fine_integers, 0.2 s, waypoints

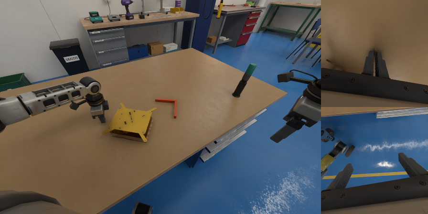R 423 -300 195, 0 0 -100, 79 -61 0, 108. L 432 404 15, -5 7 -100, 85 53 0, 6. Base. Head 14 45. Camera 119 19 504, 69 17 -71, 24 -97 0
42285,-30003,19482,28159,13920,50,10804,43248,40390,1459,-14848,-26800,-613,611,0,0,0,2390,7858

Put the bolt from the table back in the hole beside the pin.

42283,-30003,19493,28158,13920,51,10804,43345,40413,3059,-14838,-26806,-616,35,-7,-1,0,2384,7858
